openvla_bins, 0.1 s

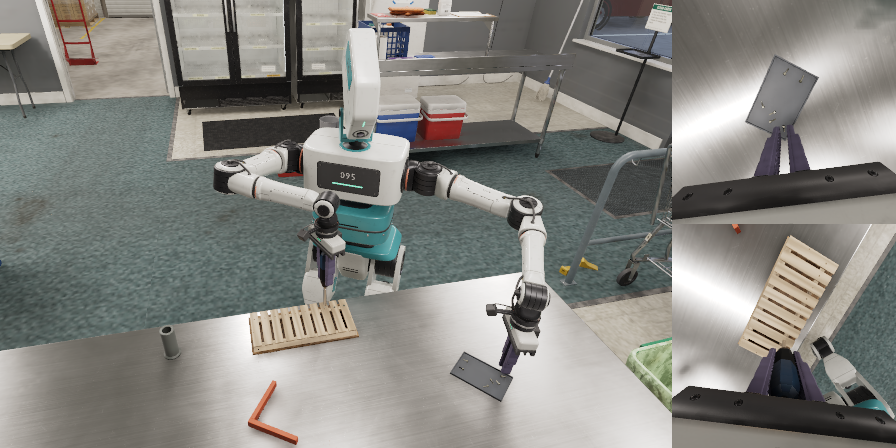R -32 163 1353, -3 84 55, -55 -47 69, 30. L 466 390 1223, -5 83 56, 4 -55 83, 12. Base. Camera 1035, 3 -83 -55

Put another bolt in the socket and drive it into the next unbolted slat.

128 128 128 128 128 128 0 129 131 130 128 128 128 24 128 128 128
